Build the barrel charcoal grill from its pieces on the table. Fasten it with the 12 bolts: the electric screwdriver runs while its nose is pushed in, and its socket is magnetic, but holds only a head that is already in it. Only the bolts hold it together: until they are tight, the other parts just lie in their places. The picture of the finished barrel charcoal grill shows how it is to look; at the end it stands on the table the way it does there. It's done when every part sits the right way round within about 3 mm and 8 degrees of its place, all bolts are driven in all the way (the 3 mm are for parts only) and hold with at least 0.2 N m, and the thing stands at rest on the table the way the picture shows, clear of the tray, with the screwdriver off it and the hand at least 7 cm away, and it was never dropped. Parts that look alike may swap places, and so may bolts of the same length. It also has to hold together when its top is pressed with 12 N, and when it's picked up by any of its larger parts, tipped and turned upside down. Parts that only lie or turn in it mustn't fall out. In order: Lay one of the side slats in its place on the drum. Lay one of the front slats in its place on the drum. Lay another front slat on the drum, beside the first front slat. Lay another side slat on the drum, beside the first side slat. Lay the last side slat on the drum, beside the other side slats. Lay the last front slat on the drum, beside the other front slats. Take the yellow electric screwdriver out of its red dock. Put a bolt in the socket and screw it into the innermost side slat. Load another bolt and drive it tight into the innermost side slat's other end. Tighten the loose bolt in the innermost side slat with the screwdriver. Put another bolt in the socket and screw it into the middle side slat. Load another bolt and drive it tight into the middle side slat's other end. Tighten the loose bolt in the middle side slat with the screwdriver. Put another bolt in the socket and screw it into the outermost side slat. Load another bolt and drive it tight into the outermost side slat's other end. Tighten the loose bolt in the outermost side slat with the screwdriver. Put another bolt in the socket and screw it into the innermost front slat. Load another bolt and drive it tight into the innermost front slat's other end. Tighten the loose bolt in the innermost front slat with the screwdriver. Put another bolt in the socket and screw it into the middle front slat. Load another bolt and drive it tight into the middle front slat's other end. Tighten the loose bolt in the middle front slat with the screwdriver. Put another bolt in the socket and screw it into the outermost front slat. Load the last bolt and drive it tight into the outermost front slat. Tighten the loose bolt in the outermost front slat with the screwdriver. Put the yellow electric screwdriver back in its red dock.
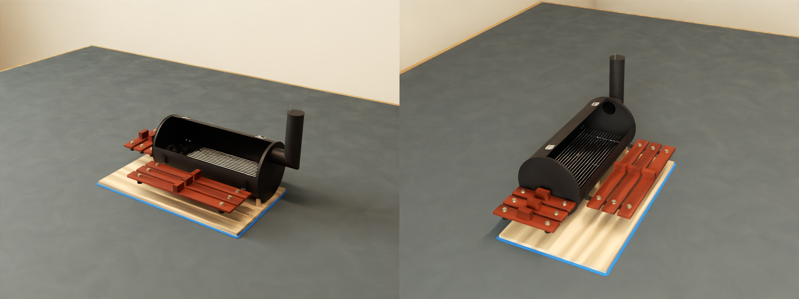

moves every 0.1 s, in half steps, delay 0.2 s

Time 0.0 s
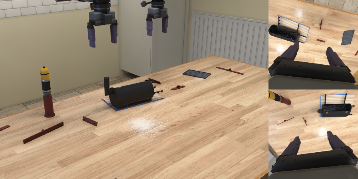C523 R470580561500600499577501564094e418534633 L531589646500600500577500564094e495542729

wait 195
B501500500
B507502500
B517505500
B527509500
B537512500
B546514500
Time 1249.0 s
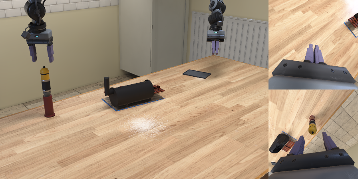C523 R404598568501599511400500509062e391479615 L613624673490578438402501517008e625517771

R500490500
hold
hold
hold
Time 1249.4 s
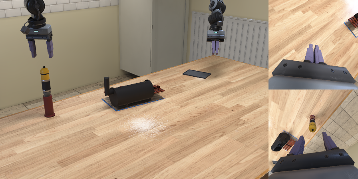C523 R404595568501599511400500509062e390478616 L613624673490578438402501517008e625517771

hold
hold
hold
hold
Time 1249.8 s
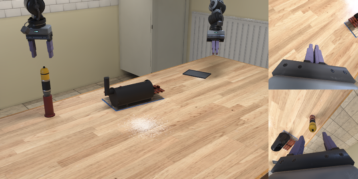C523 R404595568501599512400500509062e390478616 L613624673490578438402501517008e625517771

hold
hold
hold
hold
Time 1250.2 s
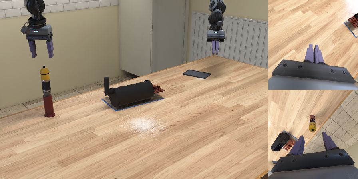C523 R404595568501599512400500509062e390478616 L613624673490578438402501517008e625517771

done
